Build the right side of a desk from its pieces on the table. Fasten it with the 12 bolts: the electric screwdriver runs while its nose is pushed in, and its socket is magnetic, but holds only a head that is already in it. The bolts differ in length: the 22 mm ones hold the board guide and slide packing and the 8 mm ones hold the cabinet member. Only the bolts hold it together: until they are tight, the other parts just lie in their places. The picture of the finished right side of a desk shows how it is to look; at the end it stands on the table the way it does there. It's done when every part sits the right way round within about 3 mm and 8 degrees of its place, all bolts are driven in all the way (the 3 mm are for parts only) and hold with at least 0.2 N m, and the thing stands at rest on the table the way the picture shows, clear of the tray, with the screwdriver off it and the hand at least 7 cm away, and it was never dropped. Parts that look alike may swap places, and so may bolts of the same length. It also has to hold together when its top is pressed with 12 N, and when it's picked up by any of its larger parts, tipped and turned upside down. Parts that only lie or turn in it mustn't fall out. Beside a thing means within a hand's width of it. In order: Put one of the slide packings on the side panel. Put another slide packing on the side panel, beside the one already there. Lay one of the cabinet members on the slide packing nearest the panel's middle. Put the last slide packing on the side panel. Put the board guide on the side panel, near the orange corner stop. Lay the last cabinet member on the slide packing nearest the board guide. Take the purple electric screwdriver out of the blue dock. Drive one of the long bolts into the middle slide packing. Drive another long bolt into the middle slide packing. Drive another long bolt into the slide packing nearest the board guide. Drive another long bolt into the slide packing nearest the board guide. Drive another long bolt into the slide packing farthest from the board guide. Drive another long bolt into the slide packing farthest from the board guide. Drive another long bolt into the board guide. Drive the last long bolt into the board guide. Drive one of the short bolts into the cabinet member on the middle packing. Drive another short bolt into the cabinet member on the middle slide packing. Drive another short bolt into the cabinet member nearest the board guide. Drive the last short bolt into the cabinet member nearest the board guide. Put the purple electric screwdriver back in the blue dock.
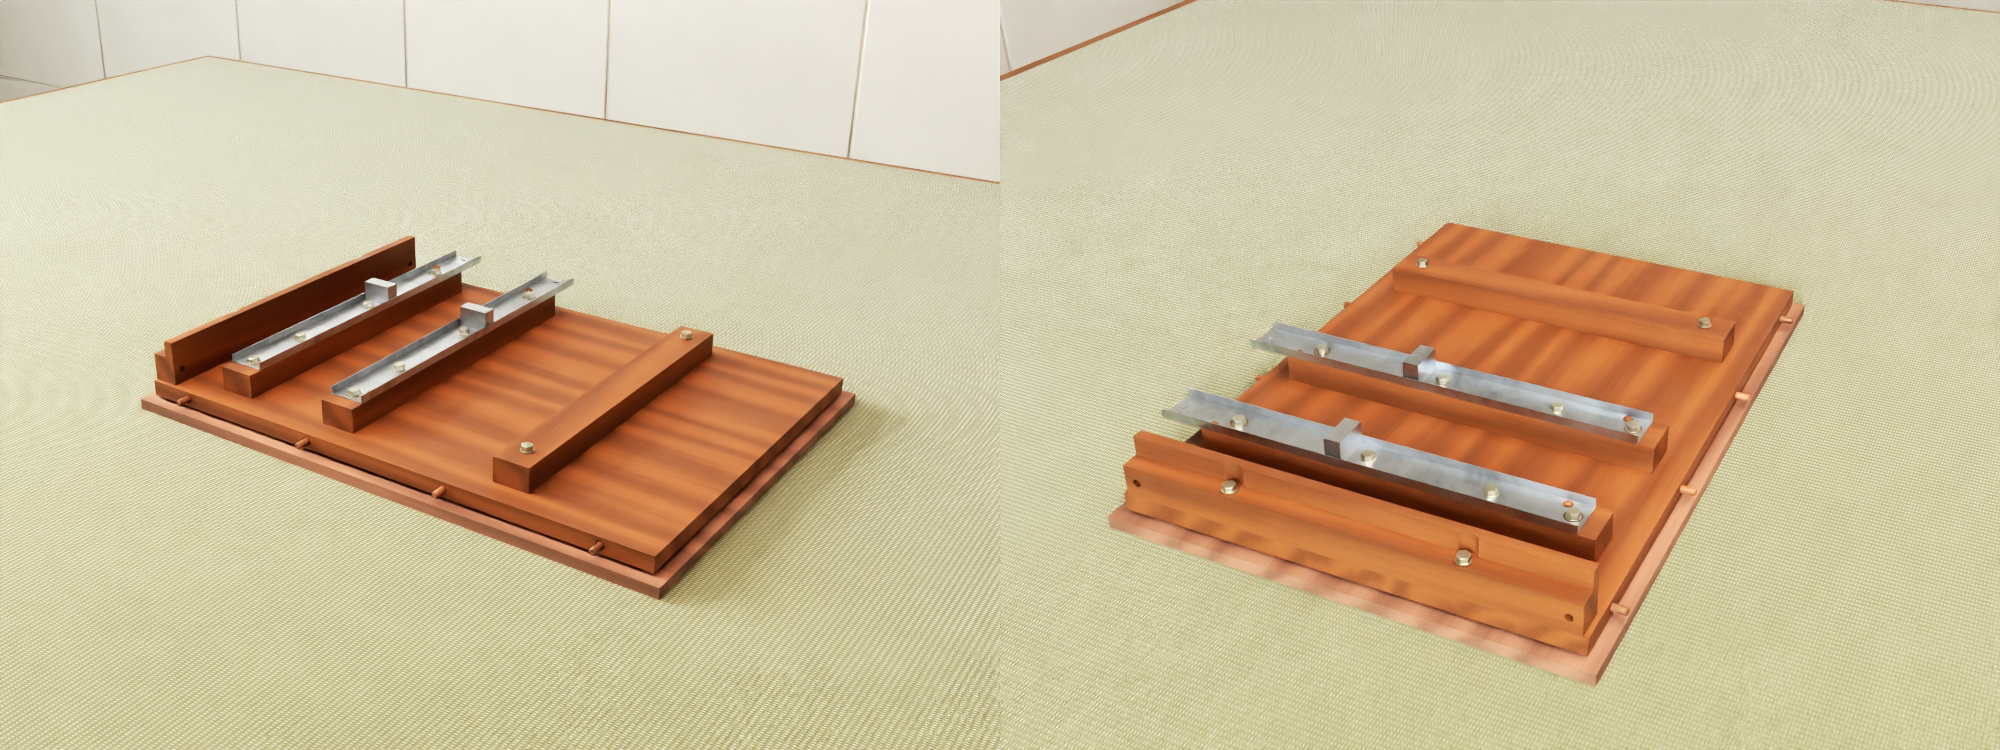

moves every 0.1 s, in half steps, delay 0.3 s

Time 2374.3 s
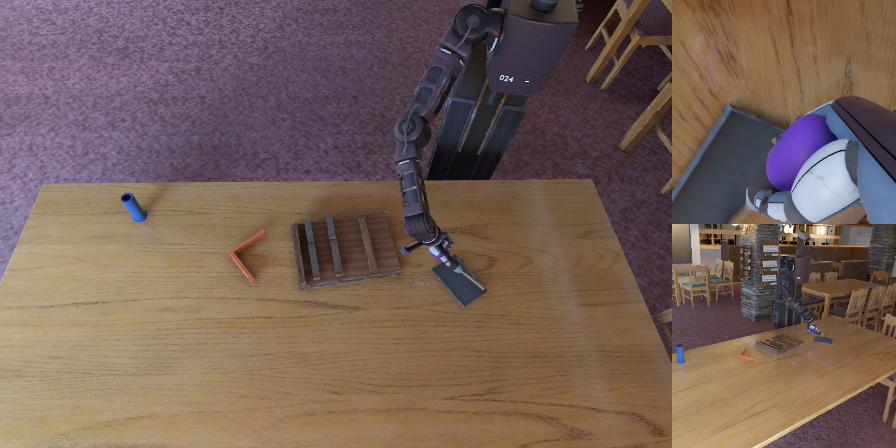C559 R587782389559558444515560579023t514521604i520556605m505557604r491536547l482535542e555716455

Rt499515496
hold
hold
hold
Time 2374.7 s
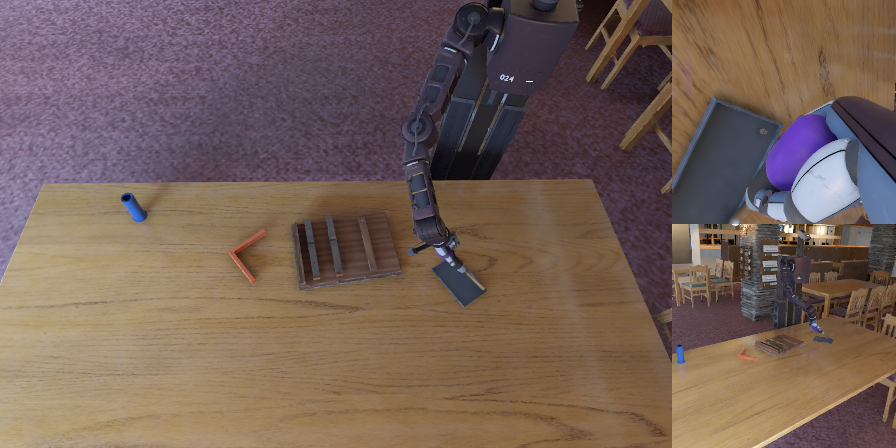C559 R588779387556568452511551585023t514521604i520556605m505557604r491536547l482535542e560711448

R508498498502500500500
R506498498
R504498500
R500496502e492494498
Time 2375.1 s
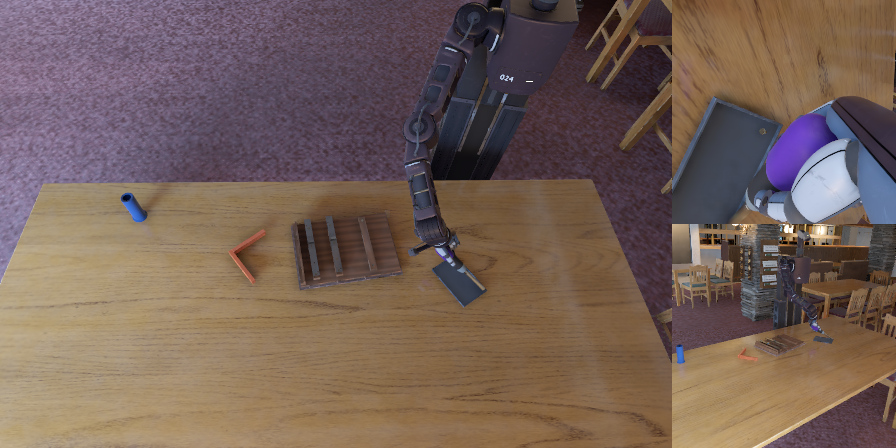C559 R588779387555568452511551585023t514521604i520556605m505557604r491536547l482535542e560710448

R496492504
R492488506
R490484510e476488506
R490486514500500498500
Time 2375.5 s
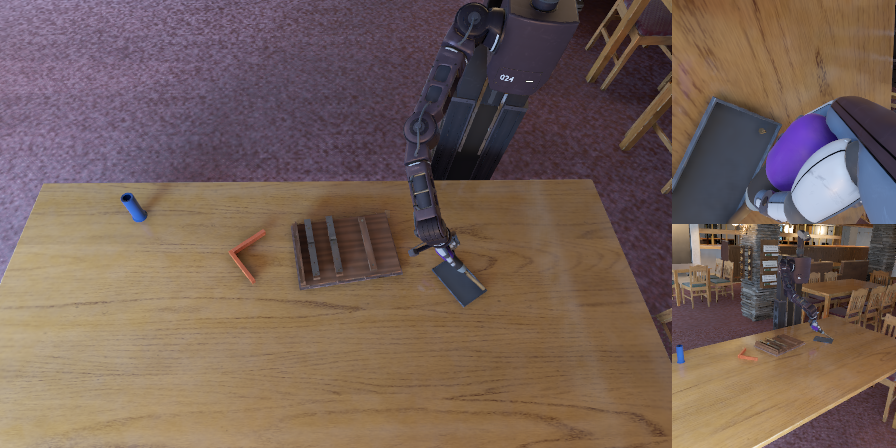C559 R588778387556568453511550586023t513521604i520556605m505557604r491536547l482535542e559709448

R496486516e474486508
R502490516
R508492512
R508496510e490494500
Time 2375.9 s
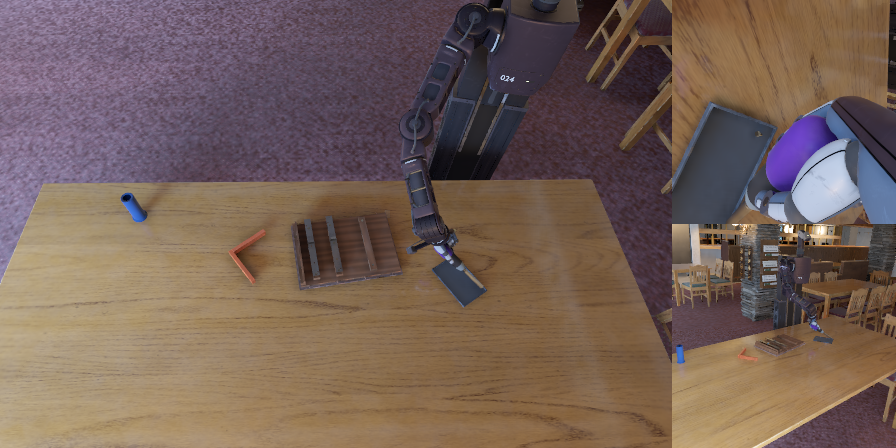C559 R586776388556568453511550586023t513521604i520556605m505557604r491536547l482535542e555708449

hold
hold
hold
hold
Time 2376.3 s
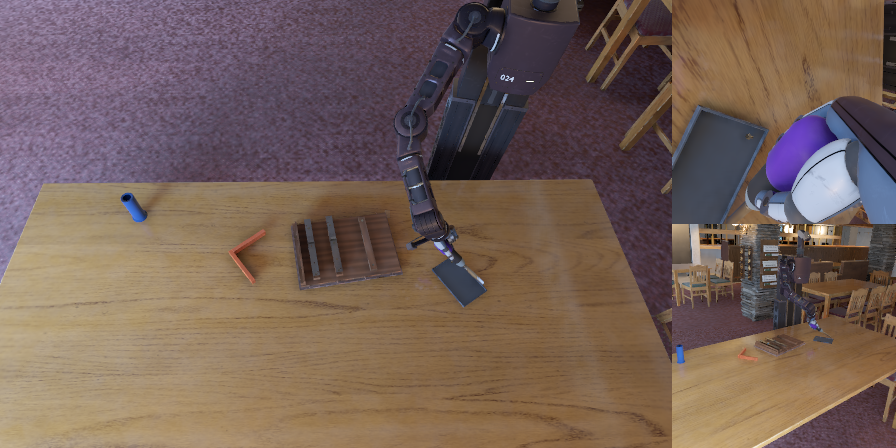C559 R587775390556568453511550586023t513521604i520556605m505557604r491536547l482535542e552706450

Ri498493498
hold
hold
hold
hold
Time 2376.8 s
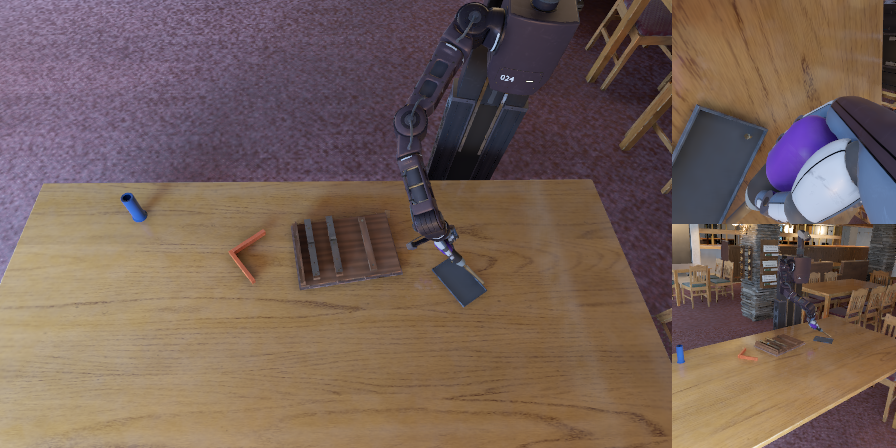C559 R587775390556568453511550586023t513521604i519556605m505557604r491536547l482535542e552706450

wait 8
Rt499515495
hold
Rt499515496
hold
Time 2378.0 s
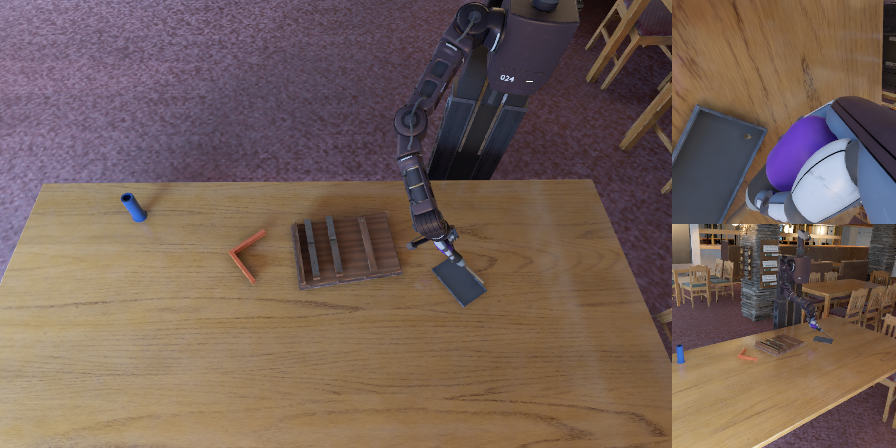C559 R587775390556568453511550586023t513521604i519556605m505557604r491536547l482535542e552706450

hold
hold
hold
Rt501515496
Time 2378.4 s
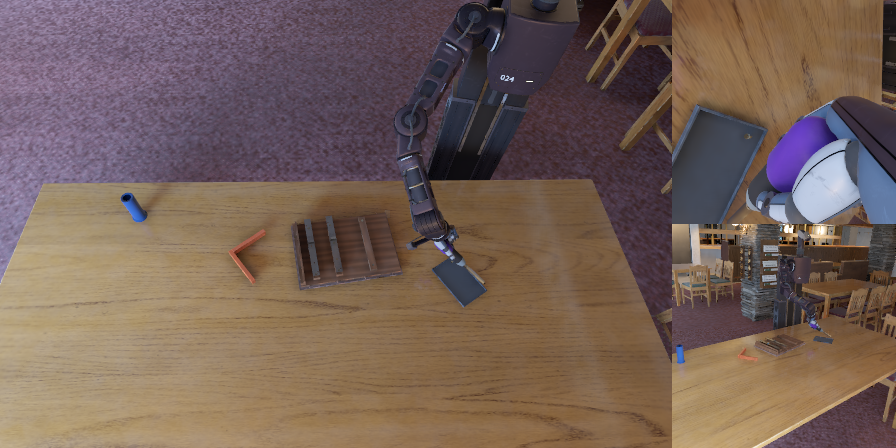C559 R587775390556568453511550586023t512521604i519556605m505557604r491536547l482535542e552706450

hold
hold
hold
hold
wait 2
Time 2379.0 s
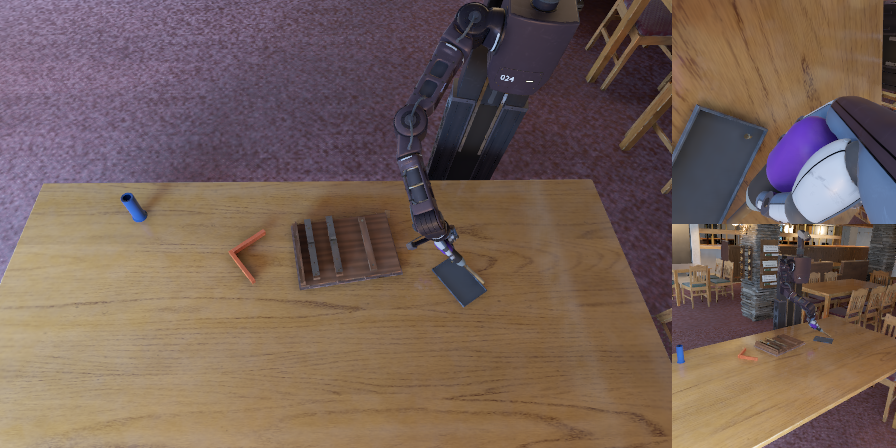C559 R587775390556568453511550586023t512521604i519556605m505557604r491536547l482535542e552706450

hold
hold
hold
hold
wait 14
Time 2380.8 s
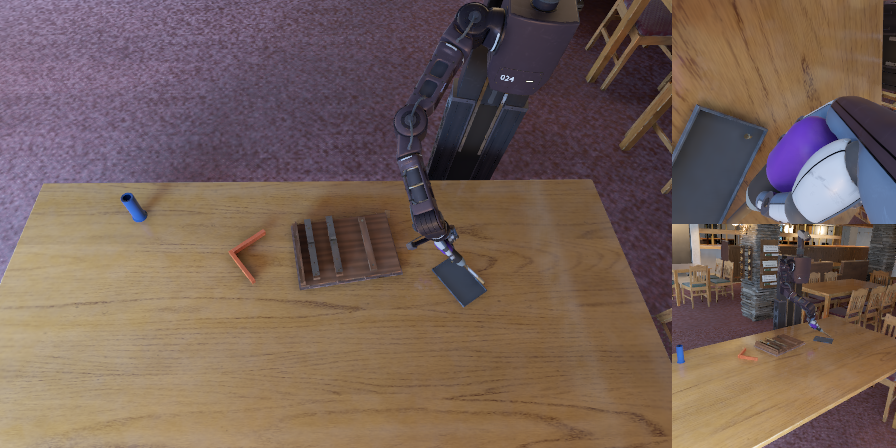C559 R587775390556568453511550586023t512521604i519556605m505557604r491536547l482535542e552706450

hold
hold
hold
hold
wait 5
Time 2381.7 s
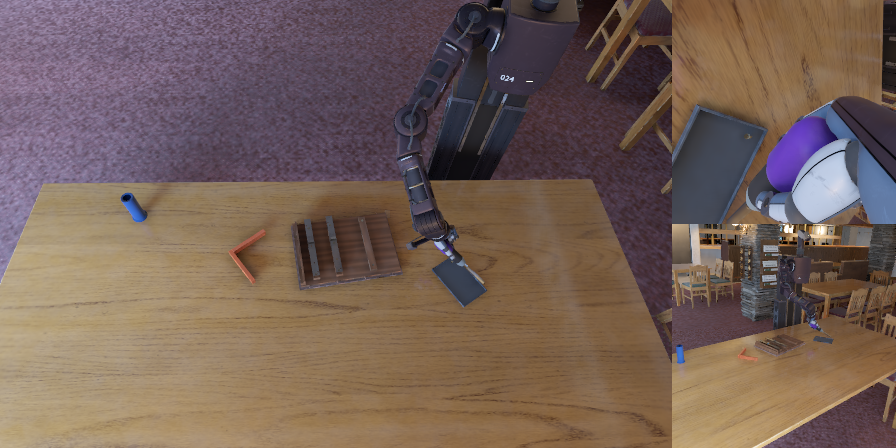C559 R587775390556568453511550586023t512521604i519556605m505557604r491536547l482535542e552706450

hold
Rt501515496
hold
hold
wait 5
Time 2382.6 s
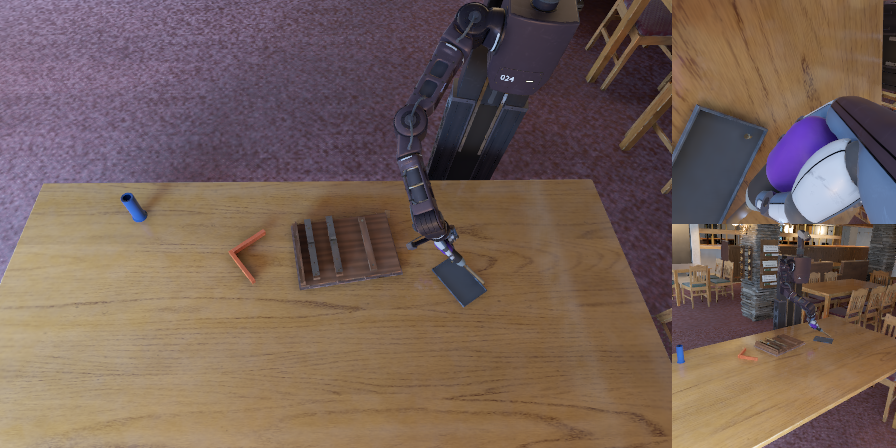C559 R587775390556568453511550586023t512521604i519556605m505557604r491536547l482535542e552706450

hold
hold
hold
hold
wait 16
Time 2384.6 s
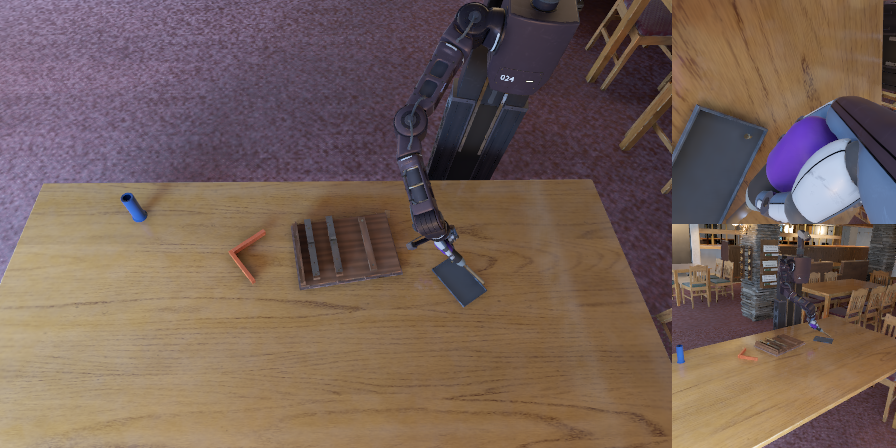C559 R587775390556568453511550586023t512521604i519556605m505557604r491536547l482535542e552706450

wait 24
Rt500515496
hold
hold
hold
hold
hold
hold
hold
hold
hold
hold
hold
hold
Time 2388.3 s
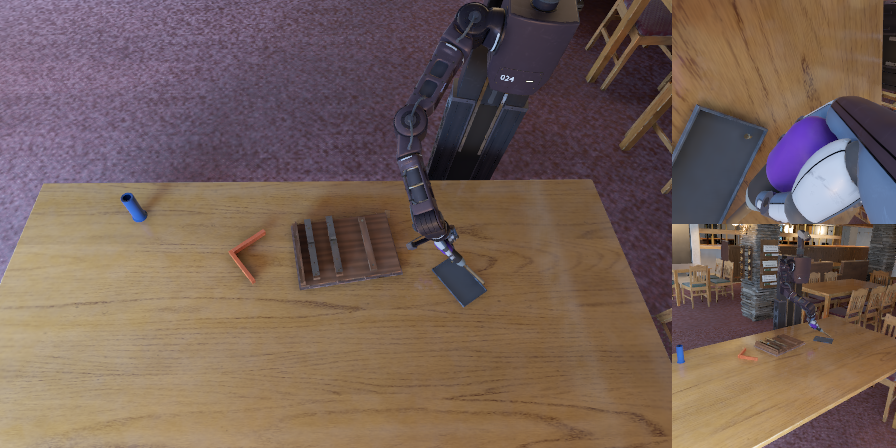C559 R587775390556568453511550586023t512521604i519556605m505557604r491536547l482535542e552706450

hold
hold
hold
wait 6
R500496500
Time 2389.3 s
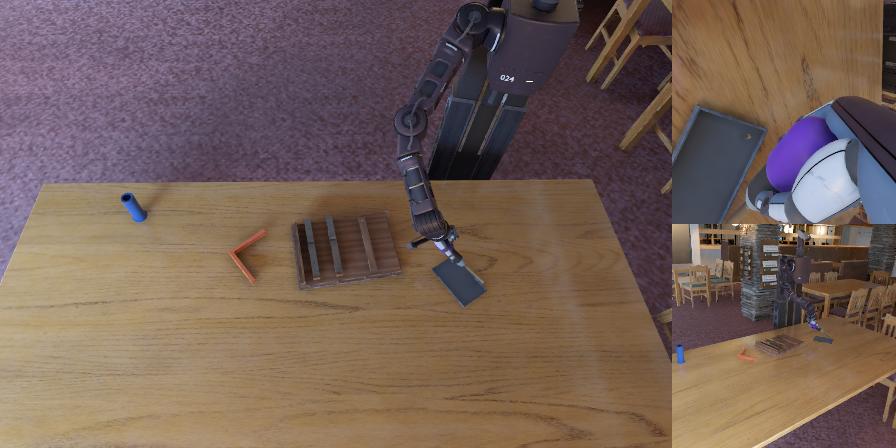C559 R587775390556568453511550586023t512521604i519556605m505557604r491536547l482535542e552706450

R498494496496496500500
R494492492490492500500e496490496
R490486486484488502500
R484484482476484502500
R478480474472478502500
R476478474468476504500
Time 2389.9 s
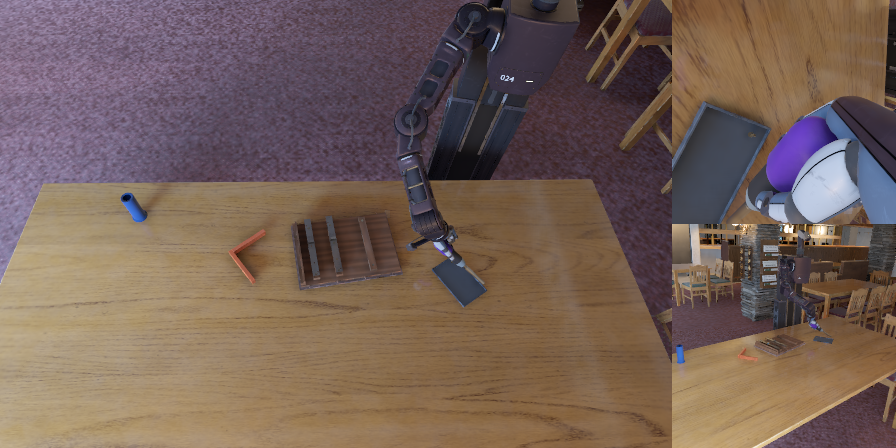C559 R586774388558566452507555583023t512521604i519556605m505557604r491536547l482535542e552705450

R474476472468476504500
R472476474468476506500
R470476474468476508500
R468476476468476508500
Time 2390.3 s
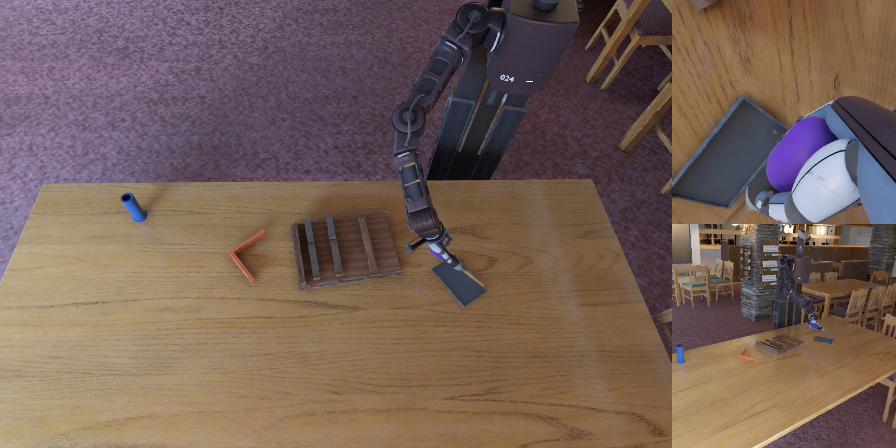C559 R581770383564557449494570571023t512521604i519556605m505557604r491536547l482535542e549703450

R468474478470476510500
R464472481470476512500
R462476481470476512500
R460476483470476514500t501515496
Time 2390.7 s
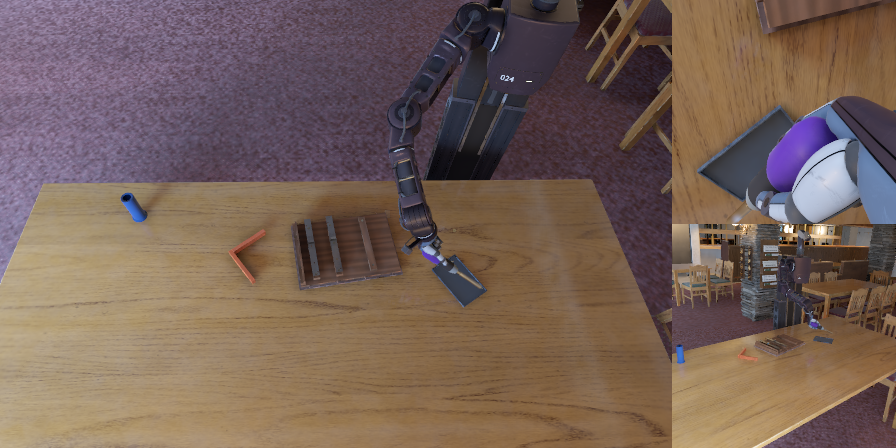C559 R574766378570550449479583552023t512521604i519556605m505557604r491536547l482535542e547701451

R458474485472476516500
R458472487472476518500
R456474487474476518500
R452476489474476518500
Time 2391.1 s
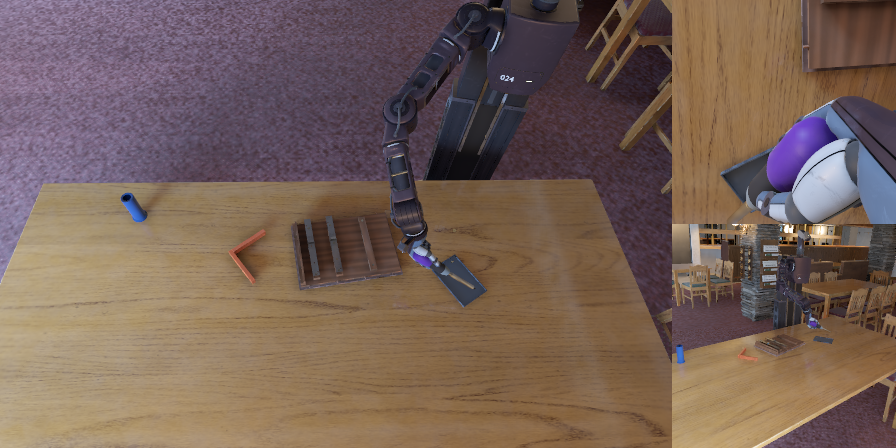C559 R566761374574547452464588531023t512521604i519556605m505557604r491536547l482535542e544699453

R450474489476476520500
R446474493476476522500
R446470495476476526500
R442474497478476526500
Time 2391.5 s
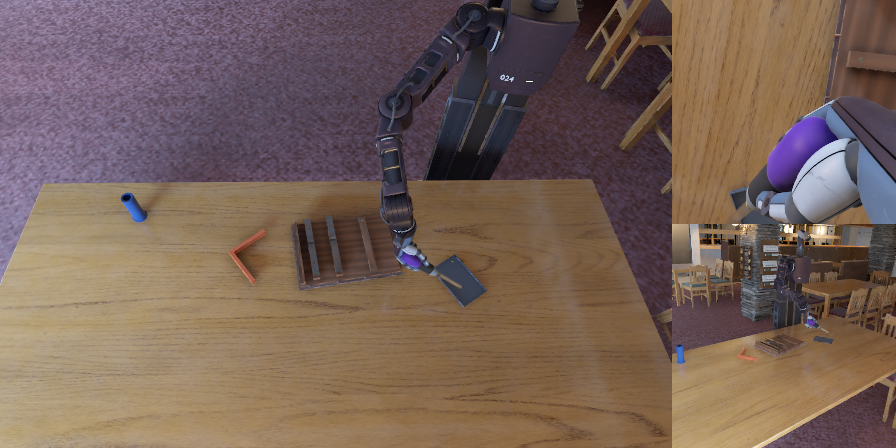C559 R557757371575549456449586508023t512521604i519556605m505557604r491536547l482535542e541697455

R444474501480478528500
R444476503482478528500
R440476505482478528500t502515496
R438474507484478530500e478482516
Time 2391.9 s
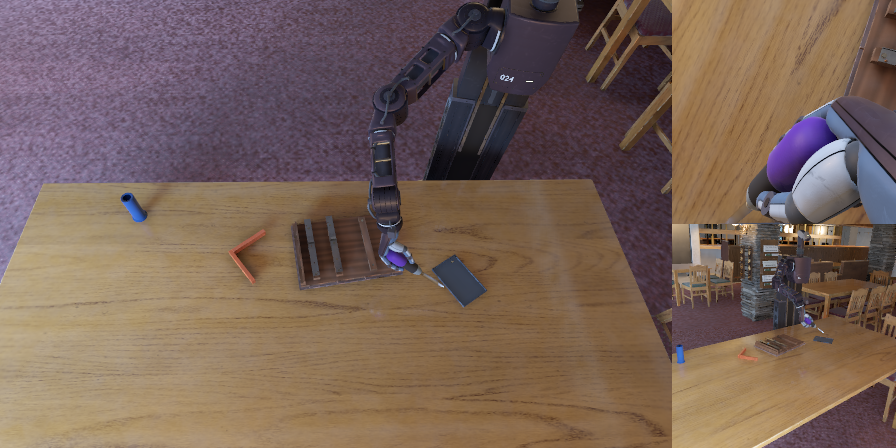C559 R545752370573556460435575487023t512521604i519556605m505557604r491536547l482535542e537694457

R436474511486480532500
R434476513488480532500
R428476517490480532500
R426476521491480534500
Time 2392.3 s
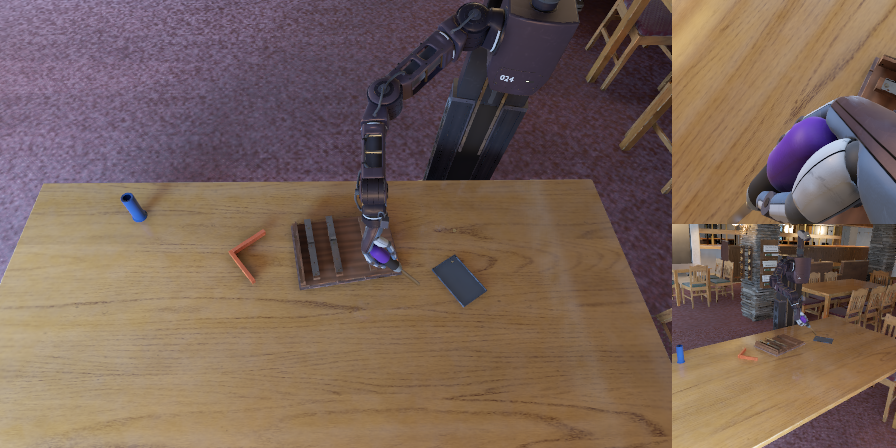C559 R532748371566566464425558469023t512521604i519556605m505557604r491536547l482535542e533691461

R428476525493480536500
R428476527495480536500
R424476527499480536500
R426476531501482538500e484480518
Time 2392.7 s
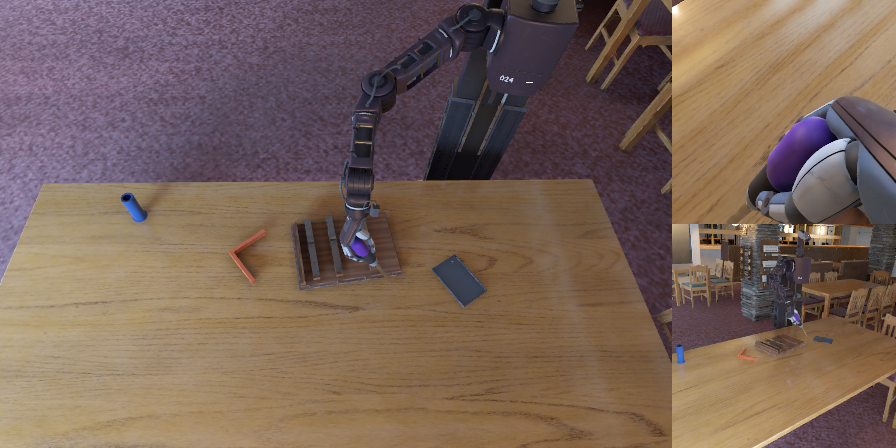C559 R518745375554578468419538455023t512521604i519556605m505557604r491536547l482535542e529689465

R427478535503484538500
R425480539505484536500
R427486541507484534500
R437492541506486532500
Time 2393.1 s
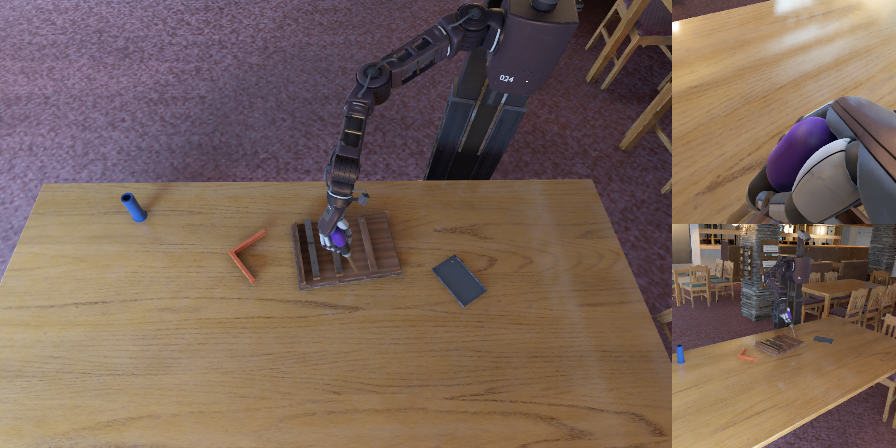C559 R502741380536589474418517445023t512521604i519556605m505557604r491536547l482535542e526685469

R453508537504490526500
R466522525504494518500
R484532514502496510500
R494534508
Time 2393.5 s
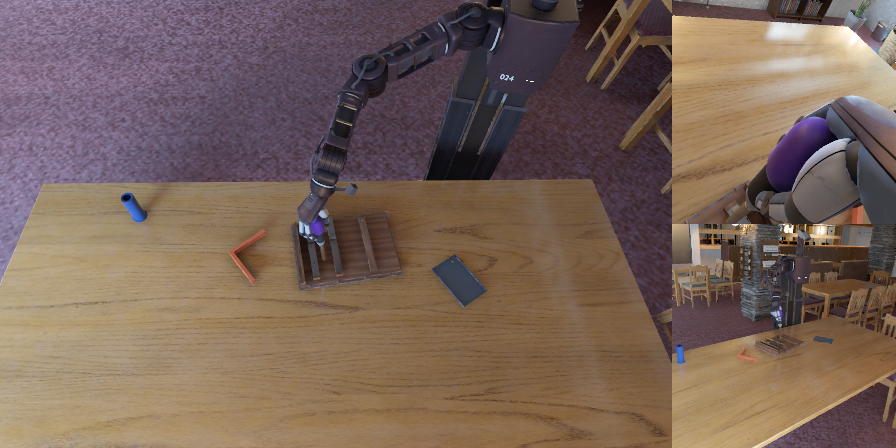C559 R488740388519596480422503438023t512521604i519556605m505557604r491536547l482535542e524685474

R500526504
R502514504
R504502502
R504498502
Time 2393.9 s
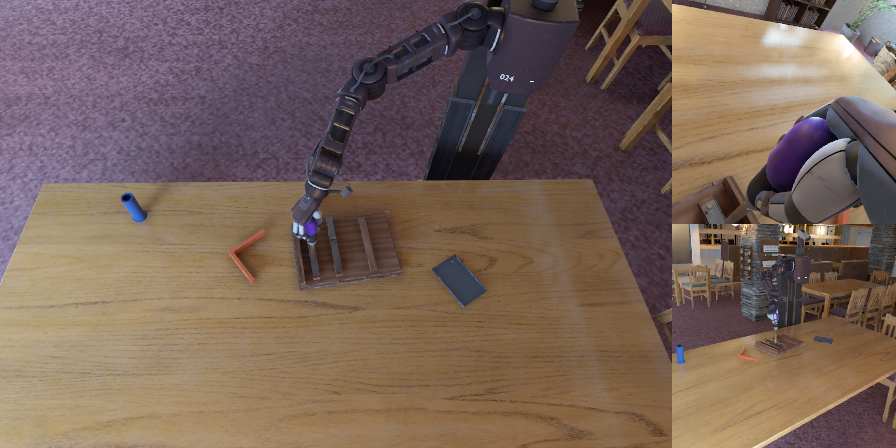C559 R485747390515597482423500436023t512521604i519556605m505557604r491536547l482535542e525688473

hold
hold
hold
hold
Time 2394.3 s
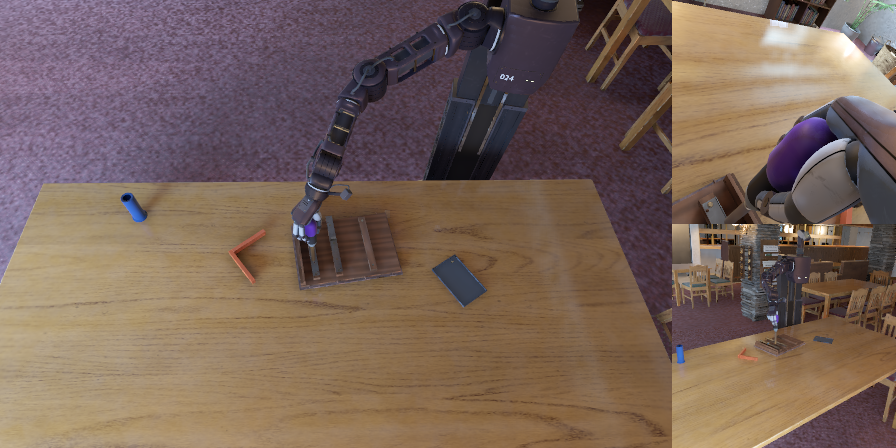C559 R485748390515597482423500436023t512521604i519556605m505557604r491536547l482535542e525688473

hold
hold
hold
hold
hold
hold
Rt501515496
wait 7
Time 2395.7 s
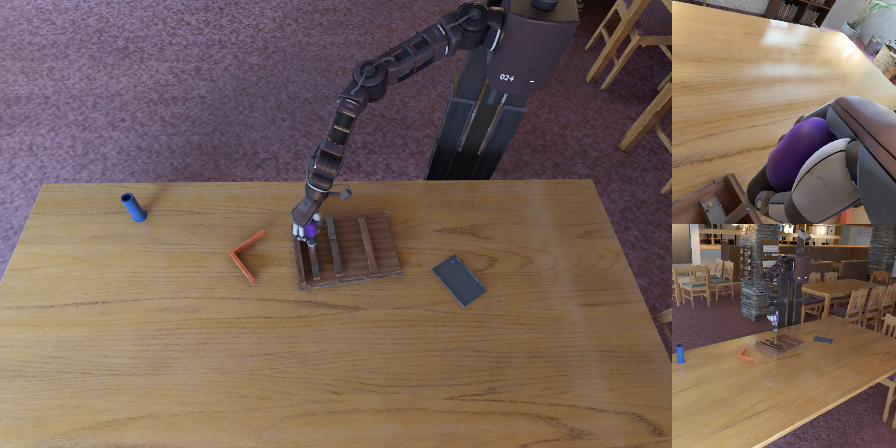C559 R485748390515597482423500436023t512521604i519556605m505557604r491536547l482535542e525688473

hold
hold
hold
hold
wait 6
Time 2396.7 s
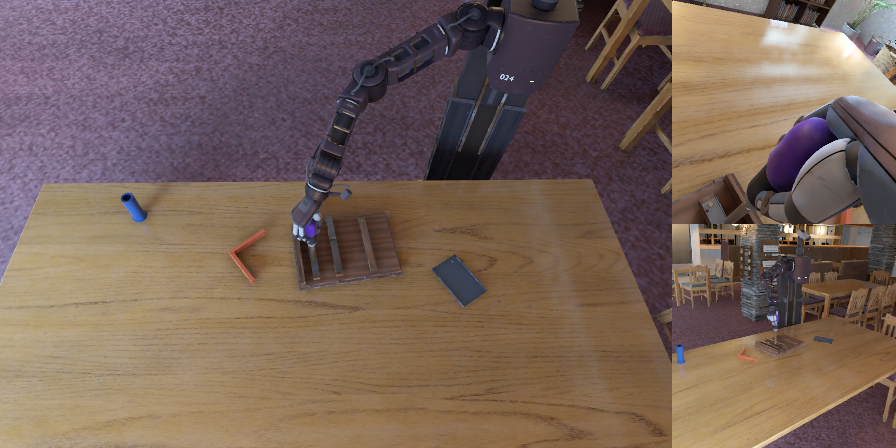C559 R485748390515597482423500436023t512521604i519556605m505557604r491536547l482535542e525688472

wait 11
Rt500515496
hold
hold
Rt501515496i499494498
hold
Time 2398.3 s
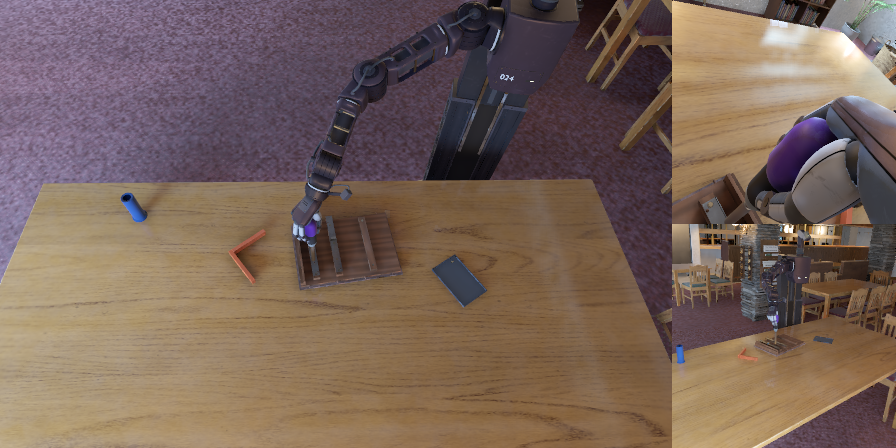C559 R485748390515597482423500436023t512521604i519556605m505557604r491536547l482535542e525688473

hold
hold
Rt502515496
hold
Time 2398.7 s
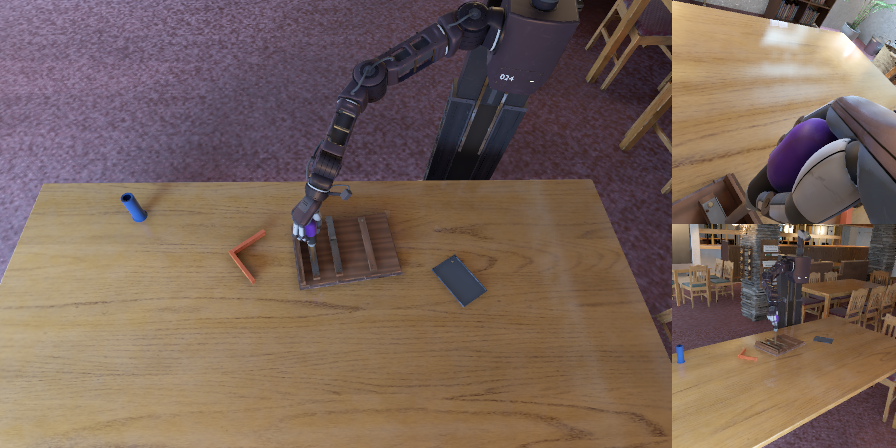C559 R485748390515597482423500436023t512521604i519556605m505557604r491536547l482535542e525688473

hold
hold
hold
hold
Rt501515496
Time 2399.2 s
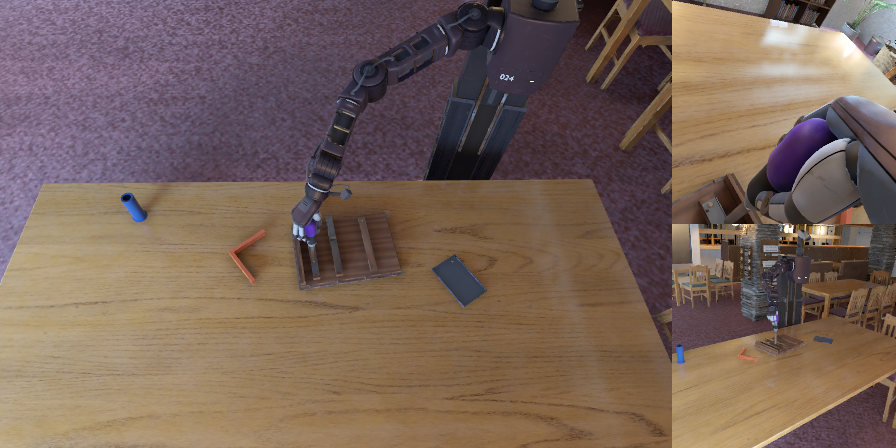C559 R485748390515597482423500436023t512521604i519556605m505557604r491536547l482535542e525688473

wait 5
Ri500494499
hold
hold
hold
Ri499494498
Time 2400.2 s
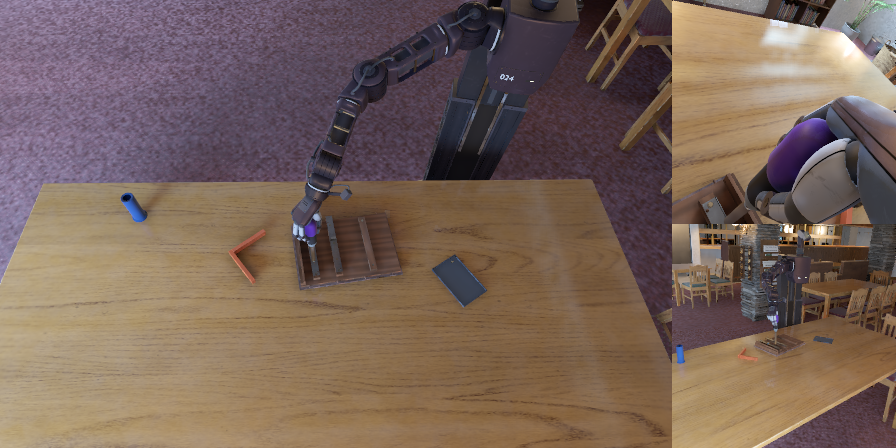C559 R485748390515597482423500436023t512521604i519556605m505557604r491536547l482535542e525688472

hold
hold
hold
hold
hold
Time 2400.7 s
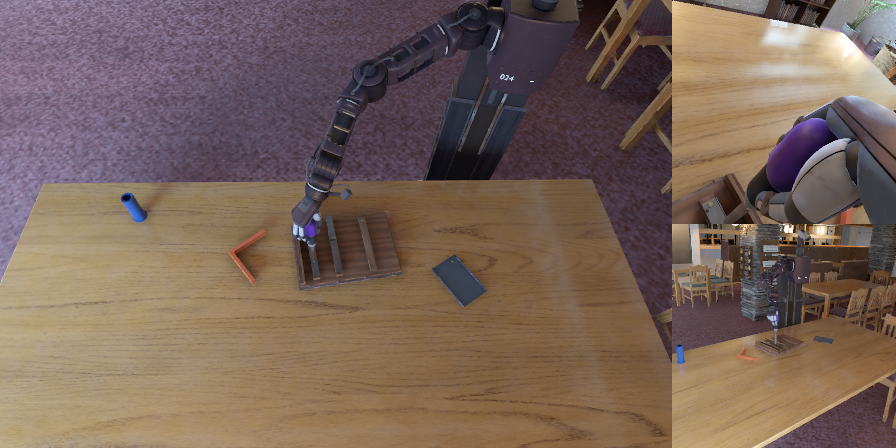C559 R485748390515597482423500436023t512521604i519556605m505557604r491536547l482535542e525688473

hold
hold
hold
hold
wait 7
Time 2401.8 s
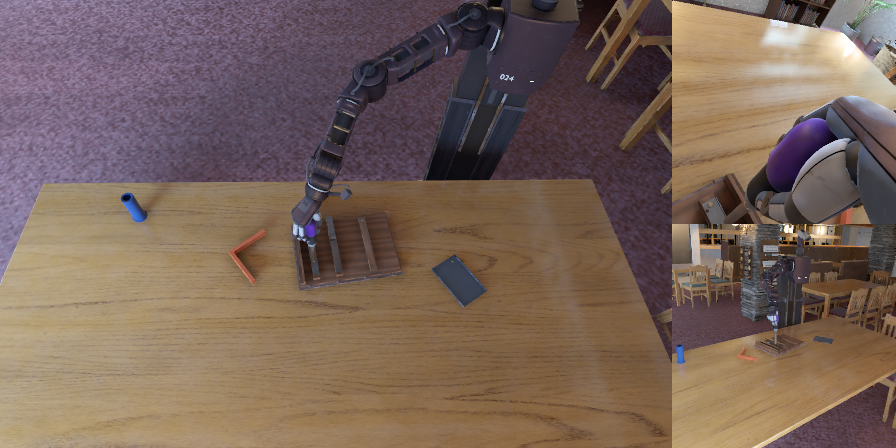C559 R485748390515597482423500436023t512521604i519556605m505557604r491536547l482535542e525688473

hold
hold
hold
hold
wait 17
